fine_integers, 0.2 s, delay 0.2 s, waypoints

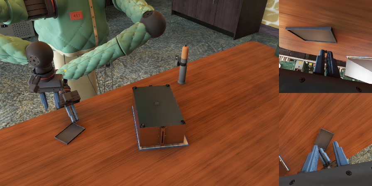R 658 -378 210, -1 1 -100, -47 -88 -1, 34. L 593 -285 52, 82 -2 -58, 2 100 0, 6. Camera 1476 -539 791, -68 46 -57, 56 83 0
65843,-37811,20991,-30382,7630,184,3405,59346,-28479,5225,256,21842,-166,609

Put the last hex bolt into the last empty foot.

65828,-37852,20997,-30382,7710,65,3405,67990,-21120,12225,190,24248,-148,393
